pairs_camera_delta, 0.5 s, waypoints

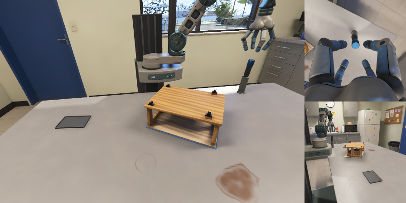R 598 -312 797, 7 86 50, 95 9 -29, 70, tips 0 -44 157, 44 0 158, 0 45 157, -44 0 157. Base. Camera 448, -4 -86 -51

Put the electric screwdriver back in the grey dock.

position x=+1 y=-1 z=+0 rotation rx=+0.0 ry=-0.1 rz=+0.1 grip=+1 thumb thumb_x=+0 thumb_y=-1 thumb_z=+0 index index_x=+0 index_y=+0 index_z=+0 middle middle_x=+0 middle_y=+1 middle_z=+0 ring ring_x=+0 ring_y=+0 ring_z=+0 | base forward=+0 left=+0 turn_left=+0.0
